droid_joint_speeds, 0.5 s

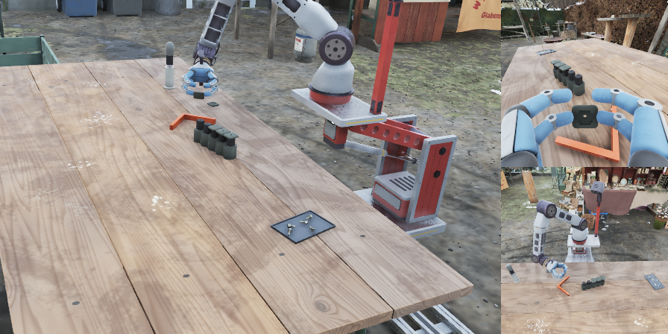R joints 41 49 111 71 77 -71, 788 -120 886, 43 85 -32, 89 -45 0, 25, tips 18 -23 130, 18 17 129, -18 25 130, -18 -24 130. Torso joints 380. Base. Camera 1541 1689 1544, -43 -79 -44, -89 45 7

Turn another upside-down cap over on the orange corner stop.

[0.14, 0.11, 0.05, 0.33, -0.01, -0.14, 0.80, 0.000, 0.000, 0.000, 0.000, 0.000, 0.000, 0.000, 0.000, 0.000, 0.000, 0.000, 0.000, 0.000, 0.000, 0.000, 0.000]
